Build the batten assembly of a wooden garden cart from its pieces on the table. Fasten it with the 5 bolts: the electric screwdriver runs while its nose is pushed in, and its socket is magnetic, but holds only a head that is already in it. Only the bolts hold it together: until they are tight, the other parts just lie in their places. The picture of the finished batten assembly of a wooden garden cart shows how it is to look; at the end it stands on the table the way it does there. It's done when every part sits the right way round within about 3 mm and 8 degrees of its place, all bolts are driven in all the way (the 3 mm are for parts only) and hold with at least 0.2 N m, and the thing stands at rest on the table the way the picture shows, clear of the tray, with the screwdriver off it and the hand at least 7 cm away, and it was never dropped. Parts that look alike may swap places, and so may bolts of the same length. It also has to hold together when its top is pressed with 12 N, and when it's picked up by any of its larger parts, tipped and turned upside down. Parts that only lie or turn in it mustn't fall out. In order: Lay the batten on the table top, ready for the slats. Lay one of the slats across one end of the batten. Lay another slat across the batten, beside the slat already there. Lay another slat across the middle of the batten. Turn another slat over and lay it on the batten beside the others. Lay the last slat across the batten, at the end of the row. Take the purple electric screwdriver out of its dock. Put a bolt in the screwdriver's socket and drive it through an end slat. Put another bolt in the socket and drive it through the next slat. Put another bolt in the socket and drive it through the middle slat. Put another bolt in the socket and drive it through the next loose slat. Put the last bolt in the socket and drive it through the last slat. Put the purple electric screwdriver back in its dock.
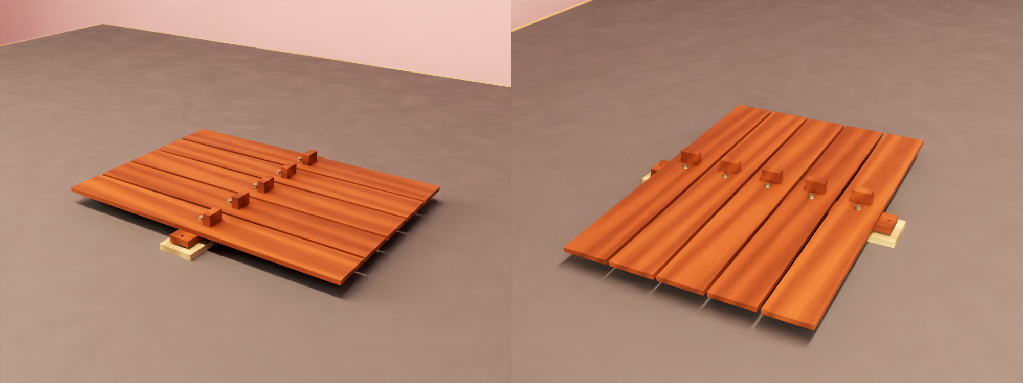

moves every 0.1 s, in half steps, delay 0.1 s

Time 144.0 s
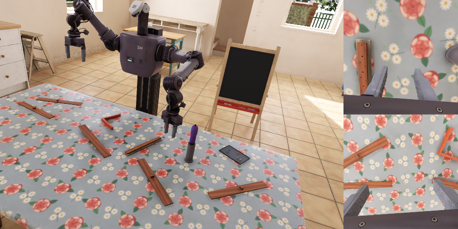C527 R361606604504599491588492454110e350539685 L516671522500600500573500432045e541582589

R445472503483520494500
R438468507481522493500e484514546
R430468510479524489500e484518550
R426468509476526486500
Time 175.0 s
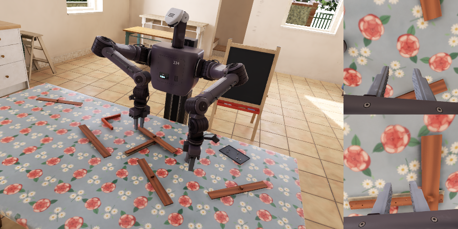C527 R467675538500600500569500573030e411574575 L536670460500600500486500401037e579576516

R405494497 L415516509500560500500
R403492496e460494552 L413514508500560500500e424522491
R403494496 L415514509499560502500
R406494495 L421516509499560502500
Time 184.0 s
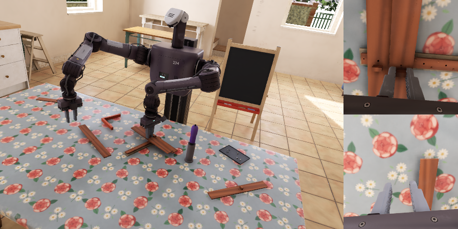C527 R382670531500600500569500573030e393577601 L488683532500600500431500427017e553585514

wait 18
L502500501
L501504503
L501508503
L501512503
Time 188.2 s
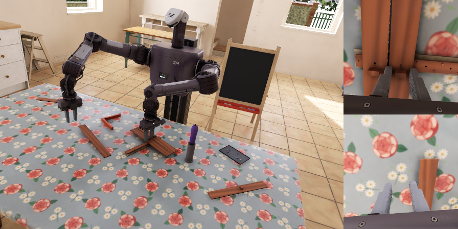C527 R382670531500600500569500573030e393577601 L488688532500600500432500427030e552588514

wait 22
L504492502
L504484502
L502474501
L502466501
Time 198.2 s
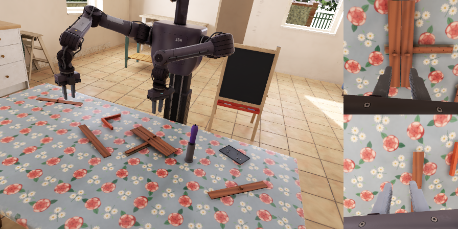C527 R382636531500600500569500573030e393542601 L503645533500600500421499439030e566544514

L599520512500532500500e580500507
L600520510500532500500
L597518507500534500500
L595516503501534498500e597522525
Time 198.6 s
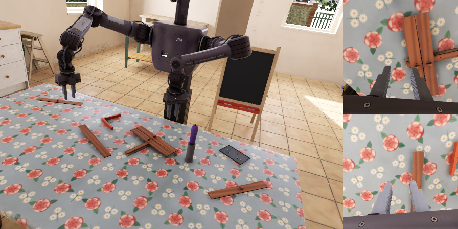C527 R382636531500600500569500573030e393542601 L524650535499600500408499461035e587545517

L598516498501534498500e610542535
L599520494500534500503
L598524489500536500500e612546566
L594524483498538499500
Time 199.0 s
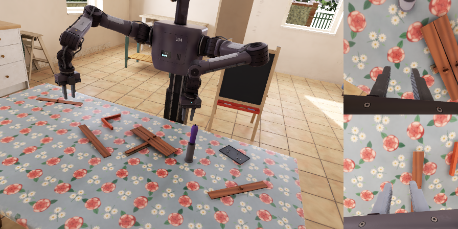C527 R382636531500600500569500573030e393543601 L543654534499600501401499483035e613555529

L590520476498538499500e590542584
L588520468500538500503
L585522460500538500497
L583522452498540499500
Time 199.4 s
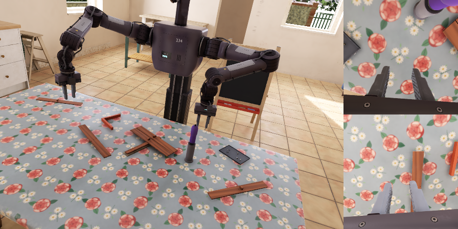C527 R382636531500600500569500573030e393543601 L565659527499600501401499516038e630563549

L579522446498540499500
L571522440500538500508
L566522432500538500500
L561520423498538499500
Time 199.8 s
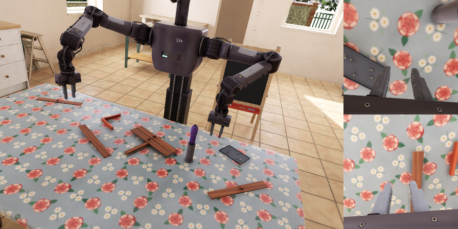C527 R382636531500600500569500573030e393543601 L580664515499600501409499541035e634565556

L554520420498538499500
L548520419498536499500
L542518418498534499500
L537516418500534500500
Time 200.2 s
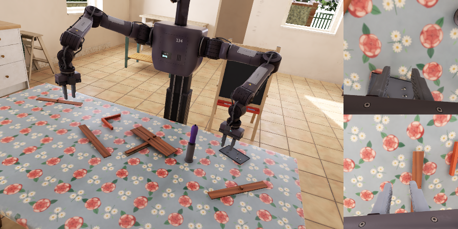C527 R382636531500600500569500573030e393543601 L593670494500600501426499567036e629564548

L535516417500534500500
L534516414498532499500
L534516412498532499500
L531514412498532499500
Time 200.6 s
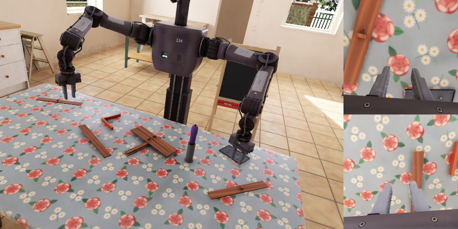C527 R382636531500600500569500573030e393543601 L600673477500600502443499582036e619564534

L527514420498528499500
L524512436498522499500
L518508455498516499500
R500498504 L512504472498510499500
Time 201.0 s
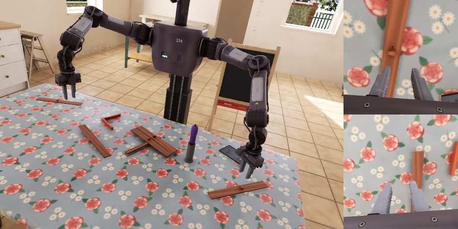C527 R382636530500600500569500573030e393543601 L606677459500600501462499592036e606568524

L505500489
hold
hold
hold
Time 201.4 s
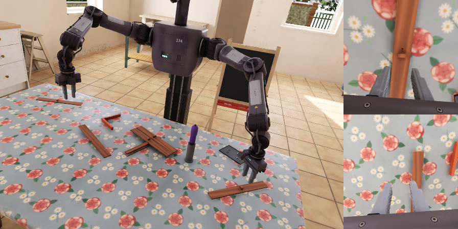C527 R382636531500600500569500573030e393543602 L607677457501600501463499593036e604568523

hold
L499498502
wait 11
L498502504
L495510502500502500500
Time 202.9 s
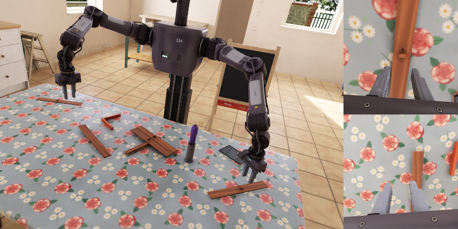C527 R382636531500600500569500573030e393543601 L606678457501600501463499593036e604569523

L489522499
L484534501e473538491
L484542501499502502500
L491544500
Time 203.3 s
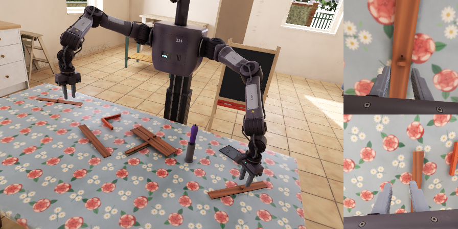C527 R382636531500600500569500573030e393543601 L603687457500600501465499593036e600575522

L494534499
L496520503
L498508504
hold
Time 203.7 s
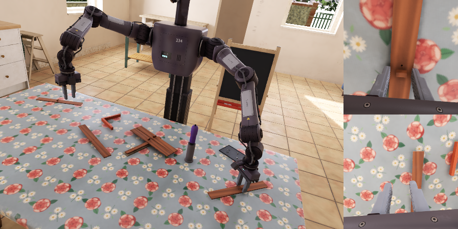C527 R382636531500600500569500573030e393543601 L603691456500600501465499594036e596580521

hold
L501498503500500500464
hold
hold
hold
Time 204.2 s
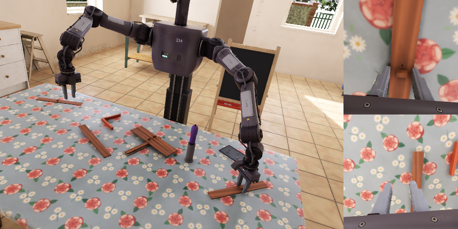C527 R382636531500600500569500573030e393543601 L603691456500600501465499594033e596580521

hold
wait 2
L498496504
hold
hold
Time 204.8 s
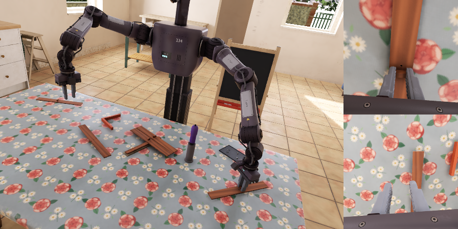C527 R382636531500600500569500573030e393543601 L603691456500600501465499594017e596580521

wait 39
L500490504
L500480504
L498462504
L494448504500498500500
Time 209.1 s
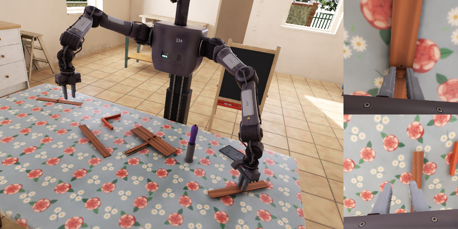C527 R382636531500600500569500573030e393543601 L603688456500600501465499594017e599576521

L479446501500494500500
L462452496500488500500
L439468492500480500500
L417484487500472500500
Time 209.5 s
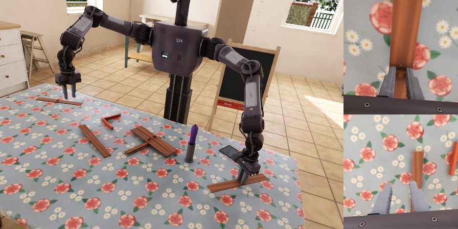C527 R382636531500600500569500573030e393543601 L594677455500600500456499590017e600571521

L404492485501470498500
L402494486500468500500
L402496491500466500500
L403500496500466500500
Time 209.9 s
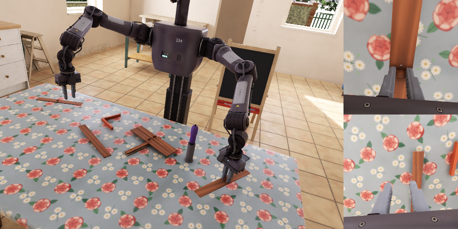C527 R382636531500600500569500573030e393543601 L575676451500600501437499578017e589573516

L403498500500466500500
L400496503500466500500
L400496508498464499500
L402498511498462499500
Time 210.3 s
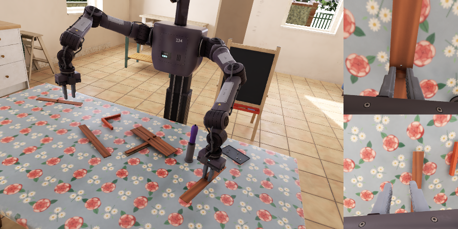C527 R382636531500600500569500573030e393543602 L553676450500600501419500558017e576576514

L405498519499462502500
L407498529499460502500
L412500536500460500500
L417500541500462500500
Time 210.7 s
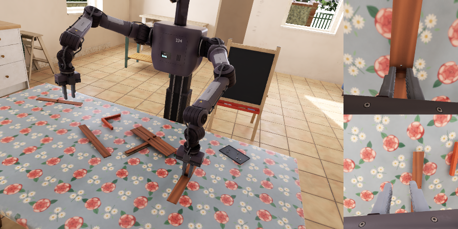C527 R382636531500600500569500573030e393543602 L531676454500600500405500531017e566578514

L422500548500462500500
L422500557500460500500
L427500564500460500500
L433498569502460501500
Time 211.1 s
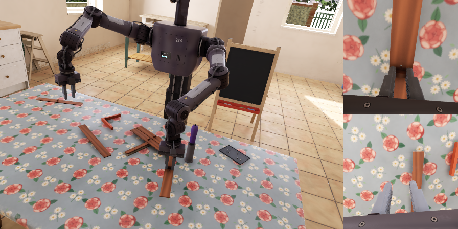C527 R382636531500600500569500573030e393543602 L513677465500600500400500501017e562581515

L442498578502460501500
L446500585500462500500
L450500589500464500500e489514504
L452498590499464502500e484500501
